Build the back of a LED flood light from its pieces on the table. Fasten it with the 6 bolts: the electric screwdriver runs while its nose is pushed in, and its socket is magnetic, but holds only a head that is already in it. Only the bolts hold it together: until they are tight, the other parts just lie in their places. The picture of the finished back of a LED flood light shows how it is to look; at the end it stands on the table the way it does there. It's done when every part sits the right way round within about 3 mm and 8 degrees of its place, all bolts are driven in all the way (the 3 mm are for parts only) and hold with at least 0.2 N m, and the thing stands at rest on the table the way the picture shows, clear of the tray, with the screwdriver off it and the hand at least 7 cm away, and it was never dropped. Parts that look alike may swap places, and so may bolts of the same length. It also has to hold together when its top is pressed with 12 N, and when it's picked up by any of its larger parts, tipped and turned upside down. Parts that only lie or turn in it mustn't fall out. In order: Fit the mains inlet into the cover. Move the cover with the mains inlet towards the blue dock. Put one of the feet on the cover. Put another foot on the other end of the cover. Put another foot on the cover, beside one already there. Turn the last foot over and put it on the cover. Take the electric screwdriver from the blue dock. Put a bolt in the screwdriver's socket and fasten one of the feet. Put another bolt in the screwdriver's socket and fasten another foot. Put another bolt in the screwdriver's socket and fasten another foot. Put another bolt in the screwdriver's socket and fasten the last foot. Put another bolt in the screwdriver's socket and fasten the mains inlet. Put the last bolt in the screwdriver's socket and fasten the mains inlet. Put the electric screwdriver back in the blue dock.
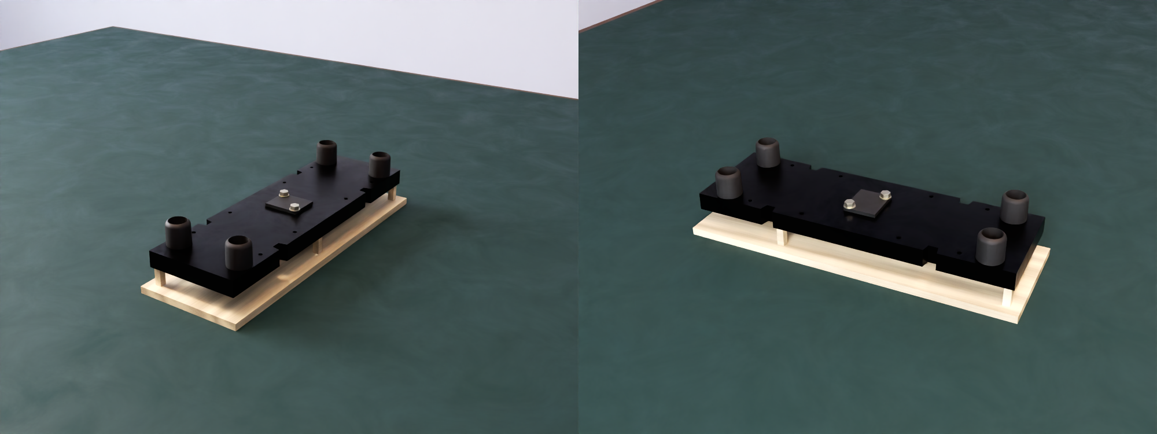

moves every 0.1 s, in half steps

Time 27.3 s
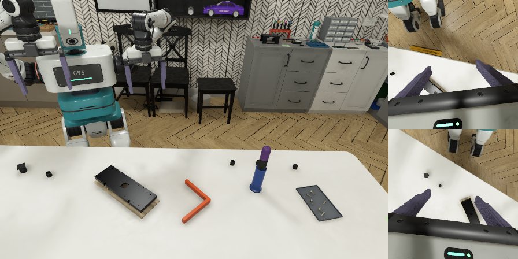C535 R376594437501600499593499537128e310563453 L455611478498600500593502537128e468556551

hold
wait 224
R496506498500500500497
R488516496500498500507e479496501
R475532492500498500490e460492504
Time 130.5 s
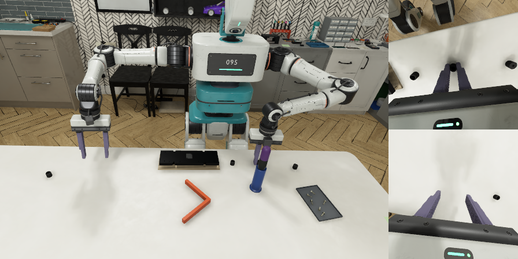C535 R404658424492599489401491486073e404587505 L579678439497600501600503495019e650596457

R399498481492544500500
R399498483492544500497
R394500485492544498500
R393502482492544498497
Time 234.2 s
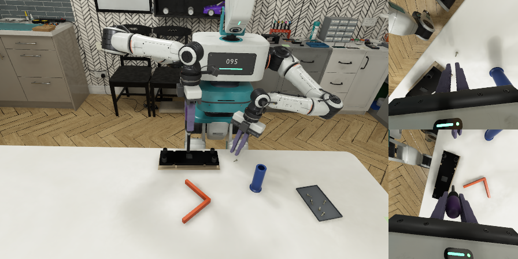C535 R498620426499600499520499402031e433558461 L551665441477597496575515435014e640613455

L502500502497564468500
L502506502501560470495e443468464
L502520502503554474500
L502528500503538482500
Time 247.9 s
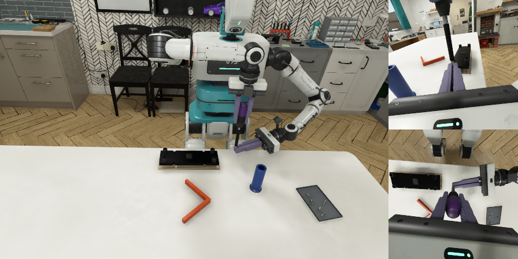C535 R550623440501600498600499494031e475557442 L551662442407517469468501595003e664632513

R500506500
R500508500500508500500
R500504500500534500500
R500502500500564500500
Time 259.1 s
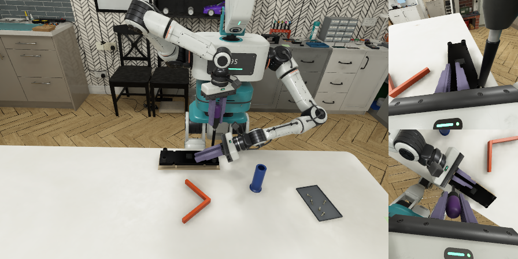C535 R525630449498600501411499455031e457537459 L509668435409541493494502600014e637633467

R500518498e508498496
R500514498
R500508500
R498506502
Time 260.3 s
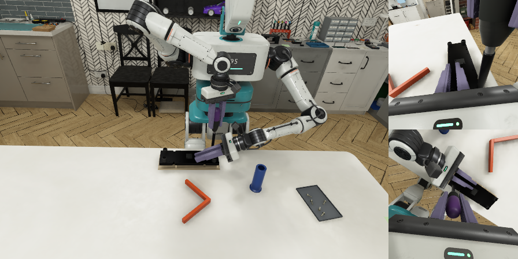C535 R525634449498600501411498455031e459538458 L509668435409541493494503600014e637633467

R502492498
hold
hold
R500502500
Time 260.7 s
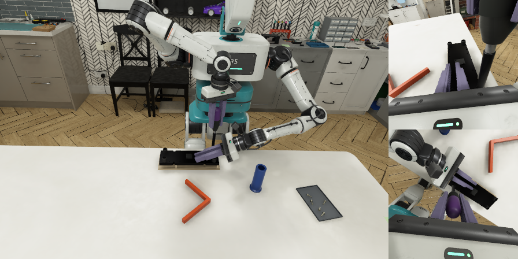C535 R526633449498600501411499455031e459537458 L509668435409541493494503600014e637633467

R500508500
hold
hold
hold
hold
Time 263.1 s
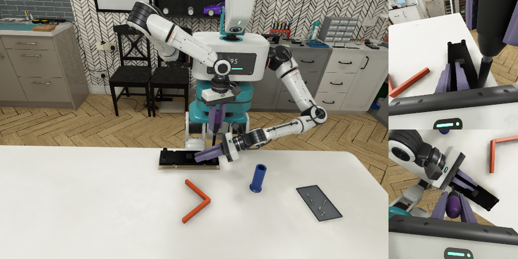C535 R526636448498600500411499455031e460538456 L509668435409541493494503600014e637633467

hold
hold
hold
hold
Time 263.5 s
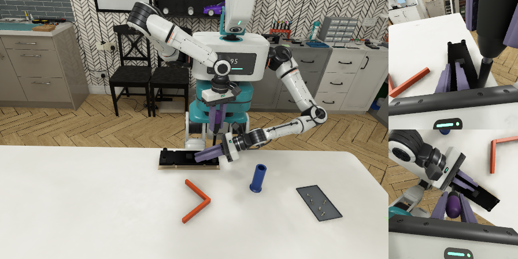C535 R526636448499600500411499455031e459539456 L509668435409541493494503600014e637633467

hold
R496508502
hold
hold
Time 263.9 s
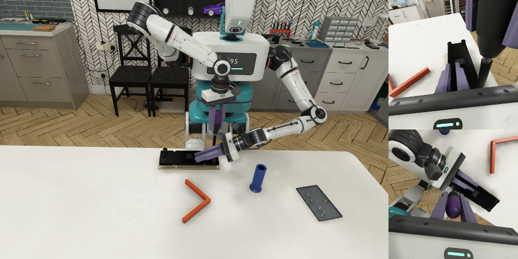C535 R526636448499600500411499455031e459539456 L509668435409541493494503600014e637633467

hold
R498508500
hold
hold
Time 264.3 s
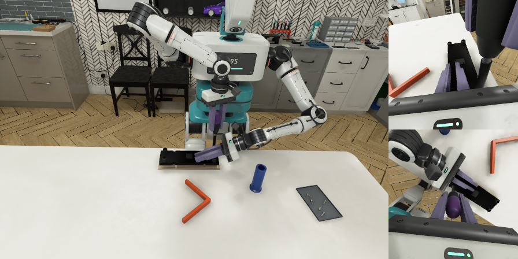C535 R526636448499600500411499455031e459539456 L509668435409541493494503600014e637633467

hold
hold
hold
R498508500
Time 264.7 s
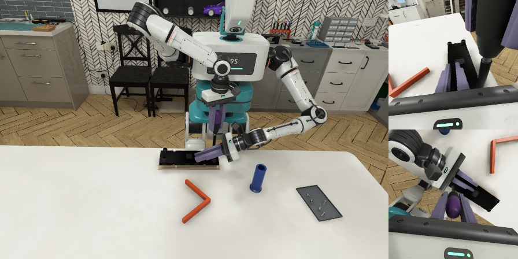C535 R526636448499600500411499455031e459539456 L509668435409541493494503600014e637633467

Re471574459
R498502502
R494494500
R498490500
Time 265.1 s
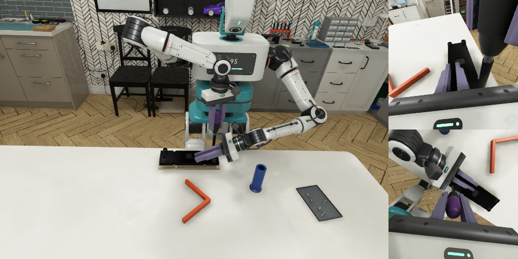C535 R526636448499600501411499455031e455547452 L509668435409541493494503600014e637633467

hold
R500500498
R500504500
R500504500
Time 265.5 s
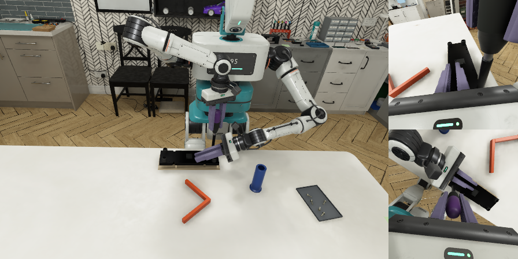C535 R526636448498600501411499455031e455547452 L509668435409541493494502600014e637633467

hold
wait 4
R500504500
R500506500
R500508500
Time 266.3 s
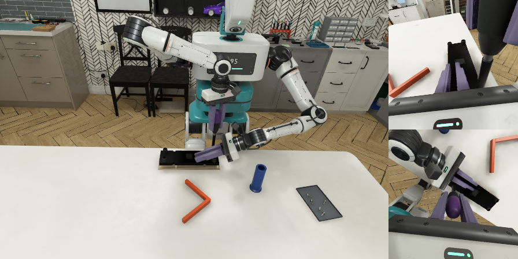C535 R526636448498600501411499455031e455547452 L509668435409541493494503600014e637633467

hold
hold
R500506500
R498508500
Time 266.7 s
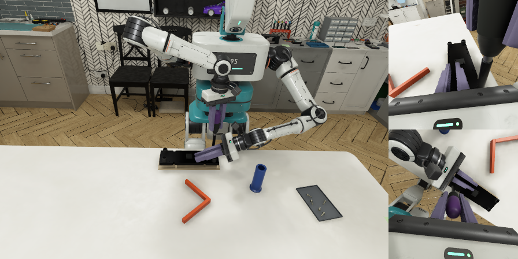C535 R526636448498600500411499455031e455548452 L509668435409541493494503600014e637633467

hold
hold
hold
R498508500
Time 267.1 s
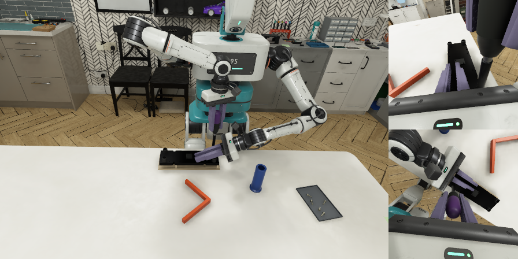C535 R526636448499600500411499455031e455548452 L509668435409541493494503600014e637633467

hold
hold
hold
R500508500
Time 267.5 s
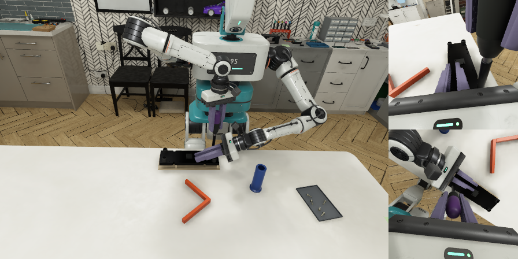C535 R526637448499600501411499455031e455548451 L509668435409541493494503600014e637633467

hold
hold
R498508500
hold
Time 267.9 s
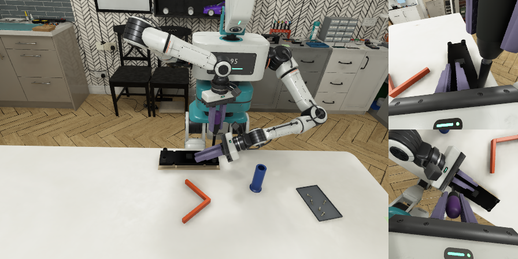C535 R526637448498600501411499455031e456548451 L509668435409541493494503600014e637633467

hold
hold
hold
R498508500
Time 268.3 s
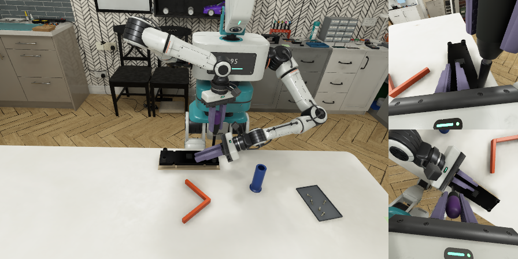C535 R526637448498600501411499455031e456548451 L509668435409541493494503600014e637633467

hold
hold
hold
R498508500
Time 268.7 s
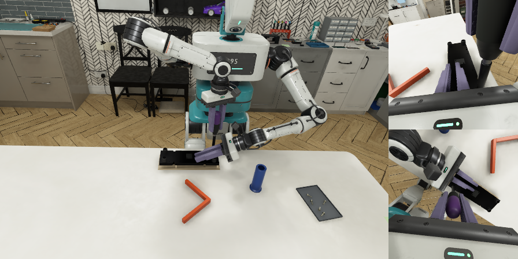C535 R526637448499600501411499455031e455548451 L509668435409541493494503600014e637633467

hold
hold
hold
R500508500
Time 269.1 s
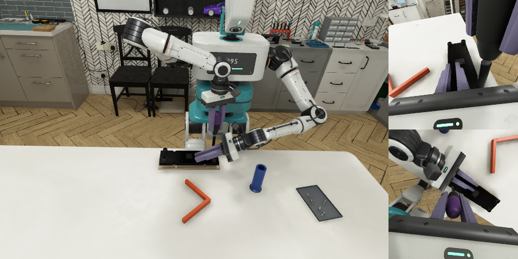C535 R526638448499600501411499455031e455548451 L509668435409541493494503600014e637633467

hold
R498508500
hold
hold
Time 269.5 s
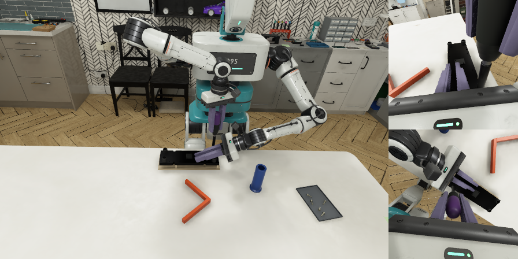C535 R526638448499600501411499455031e456548451 L509668435409541493494503600014e637633467

hold
hold
hold
Re472644449
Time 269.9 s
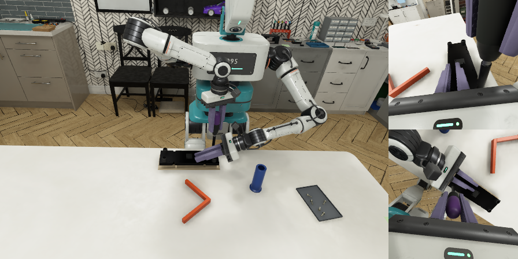C535 R526638448498600500411498454031e456548451 L509668435409541493494503600014e637633467

hold
R496510498
hold
hold
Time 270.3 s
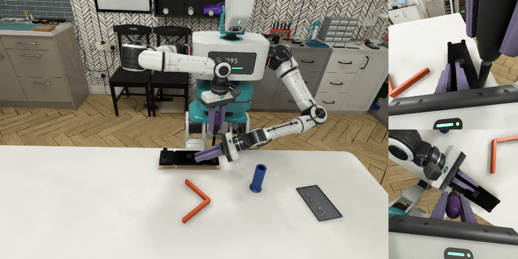C535 R526638448499600500411499455031e452566445 L509668435409541493494503600014e637632467

R500508500
hold
hold
R498508500
hold
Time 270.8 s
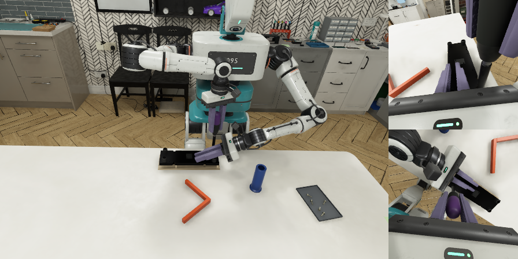C535 R526638448498600500411499455031e452566445 L509668435409541493494503600014e637633467

hold
hold
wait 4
Re498540492
hold
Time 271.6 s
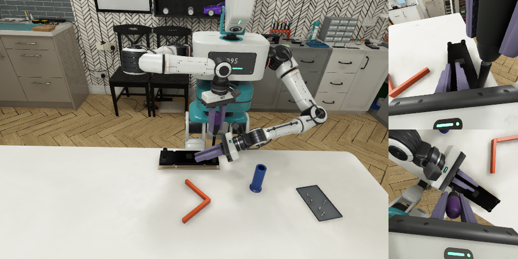C535 R526638449498600500411499455031e452569444 L509668435409541493494503600014e637633467

hold
hold
hold
hold
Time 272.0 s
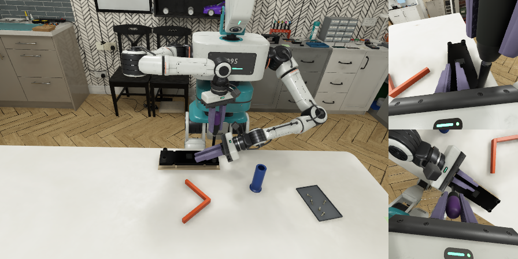C535 R526638448499600500411499455031e451571444 L509668435409541493494503600014e637633467

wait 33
R500504500
R498492500
R498480500
R500468500
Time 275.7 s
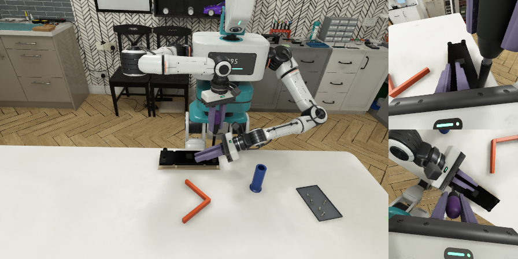C535 R526636448499600500411499455031e451570444 L509668435409541493494502600014e637633467

R502456500
R502450500
R500452500 L502498500
R500462500 L500486502
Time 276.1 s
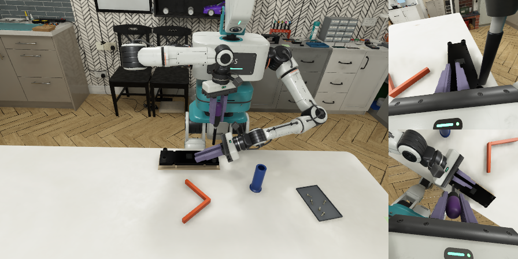C535 R526627448498600500411499455031e452565445 L509668435409541493494502600014e637633467

R500478500 L504464500
R502490500 L514446500498502496500
L536450499496504490503
L568472498493504482500
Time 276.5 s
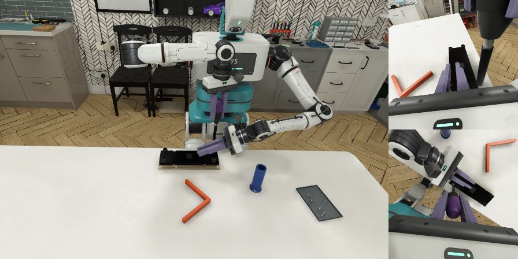C535 R526623449498600501411499455031e452564446 L511660435410544494495504600014e641627464

L592490497489506476500
L600500497489508474496
L602506497491510472495e553446518
L604506497491510472500
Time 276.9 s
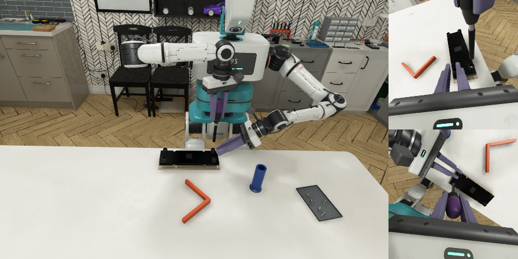C535 R526624448498600501411499455031e452564446 L531658434419559493500512599016e654616468

L606506497491512472500
L606506494491512472500
L606508488491512472500
L607510484491512472500
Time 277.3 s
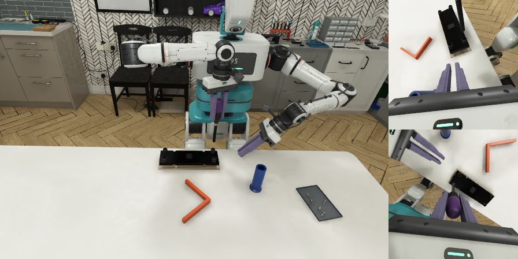C535 R526624448498600501411499455031e452564445 L557659433435576494512518598012e663607474

L605510477493514470503
L599510473493514470500
L595510465495514470497e506472496
L598510455495514470500
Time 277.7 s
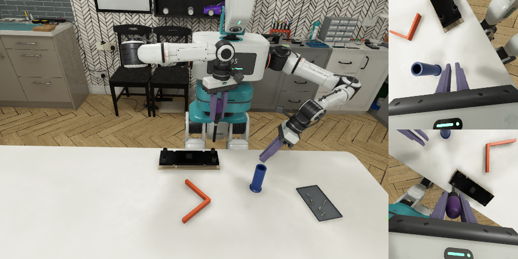C535 R526624449498600501411499455031e452564446 L579661427452588495526519595015e666601476

L596510445495514470500
L592510441495514470500
L586510437497514470500
L580508433497514472500
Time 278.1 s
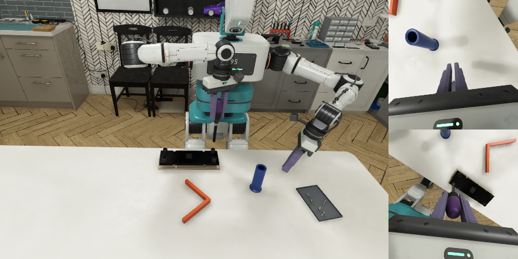C535 R526623449498600500411499455031e452564446 L599662414472596496540515591009e664598472

L578510431497516472500
L578510431497516470500e467486461
L572516436499512472500
L560528450499510478500
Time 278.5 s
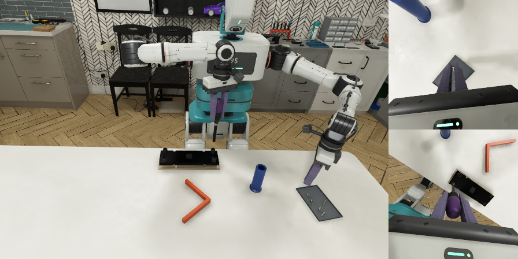C535 R526623448498600500411499455031e452563445 L616664399492600498552506585009e657596464

L541536465498508486500
L517536483498504492500
L500528494
L498514500
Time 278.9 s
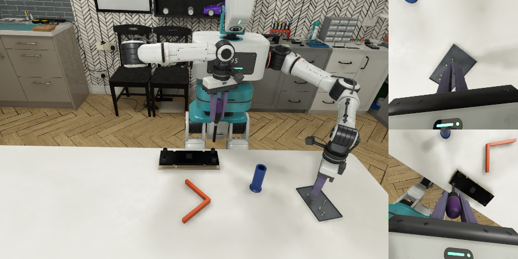C535 R526624448498600501411499455031e452564445 L621671395498600498555503583009e654598461

hold
hold
hold
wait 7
L500504500
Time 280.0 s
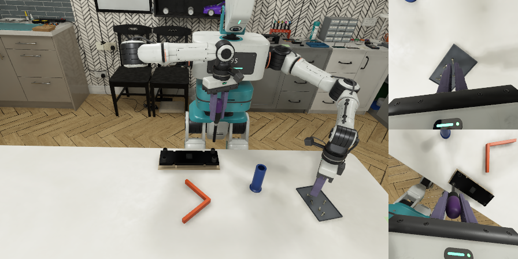C535 R526624448498600501411499455031e452564445 L621672395498600498555503584009e654598461

L500510500
L500512502
L500512502
L500512502
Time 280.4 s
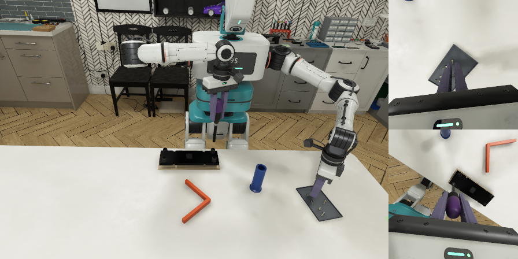C535 R526624448498600501411499455031e452564445 L621674395498600497555503584009e654599461

L500512500
L500512500
L500510500
L500508500
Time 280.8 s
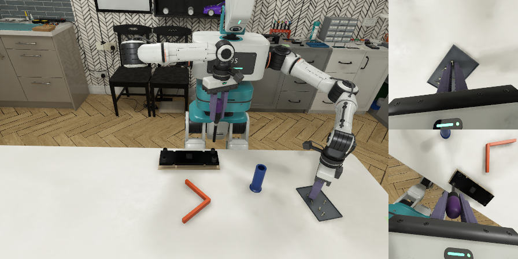C535 R526624448498600501411499455031e452564445 L621676395498600498555503583009e653600461

L500508500
L500510500
L500510500
hold
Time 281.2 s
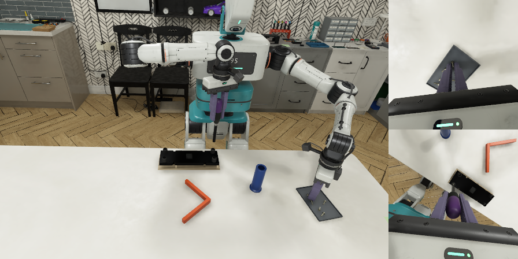C535 R526624448498600501411499455031e452564445 L621678395498600498555503583009e653601461

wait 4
L502502502500500500491
hold
R500498500
hold
hold
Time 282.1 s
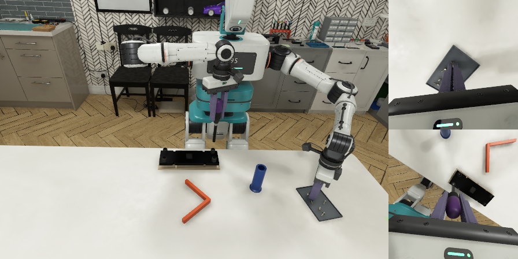C535 R526624449498600501411499455031e452564445 L621678395498600497555503583003e653601461

L500502500
hold
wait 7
L500498500
L500486500
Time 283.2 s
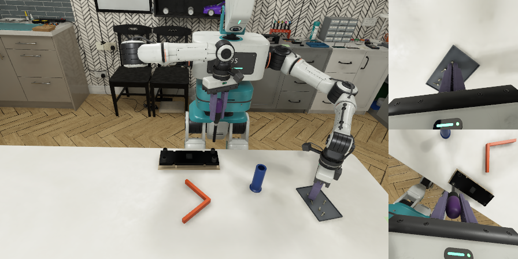C535 R526624448498600501411499455031e452564445 L621678395498600498555503583003e653601461

R500498498500496500500 L498464500
R504496496498482500500 L496438500500498502500e512470502
R508494492498464500500e510504496 L486430510498494510500
R514490490500444500500 L459448527495486524500
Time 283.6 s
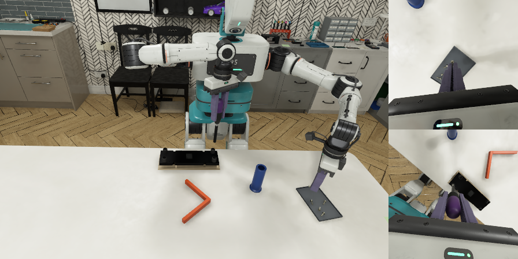C535 R527623447498600500418498443031e453565445 L620667396496600496553505585003e656596463

R518488491500426500500 L435470542493478536500
R520488489500416500500 L422492551495474544500
R523486485500414500500 L418498551494472548500
R523486485500414500500 L416502551496472548500
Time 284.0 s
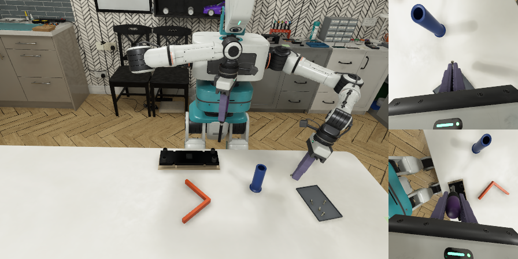C535 R532620443498600499472498404031e458567442 L602664408465592486529525592003e666598475

R523488485500412500500 L416502551498474550500
R523486485500412500500e524504493 L416500551500476550500
R523486485500412500500e522482499 L416496551502476552500
R523484485498412500500e520480499 L416496553504478552500
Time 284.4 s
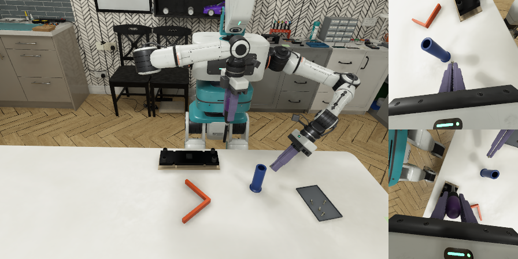C535 R536618440499600499529499404031e463567441 L586664418440577479504530595003e672602487

R523484485498412498500 L418494553506480552500
R523488485500412500500e522490499 L420494555508482552500
R523488485500412500500e522482501 L422494555508484552500
R523486485500412500500 L422492555510486552500
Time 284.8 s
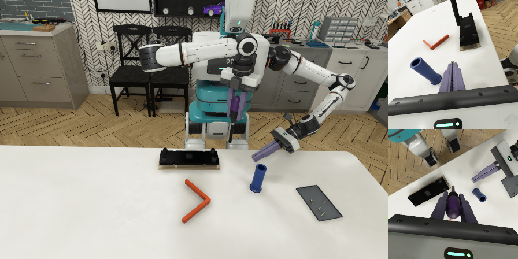C535 R542615435500600498586499450031e468565440 L566663432416547472479520596003e674607496

R520494487500418500500e520490501 L424492552510488548500
R514512488500430500500e512490502 L432494546511492544500
R510522492498450500500 L445494538509494538500
R504528496498476500500 L461496527507496528500
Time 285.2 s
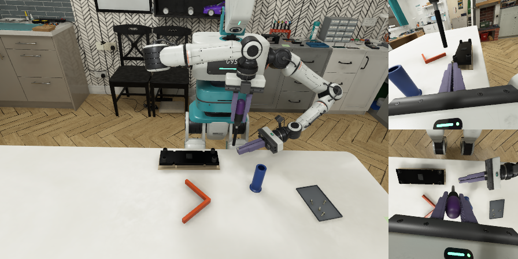C535 R546618433501600498600499493031e472564440 L553662441407521469469504595003e670622504

R500526500 L477498515505498518500
R500514502 L490500508
hold
L500500500
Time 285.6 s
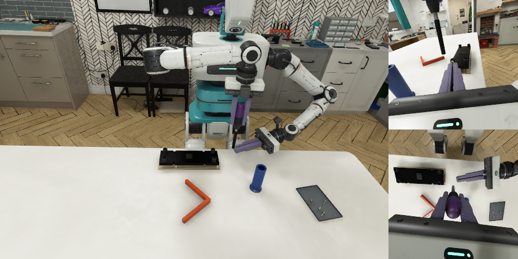C535 R546621433501600498600499493031e471566440 L551662442406517469468501595003e667627507

R500498500502498500500
hold
R500498500500500500500
hold
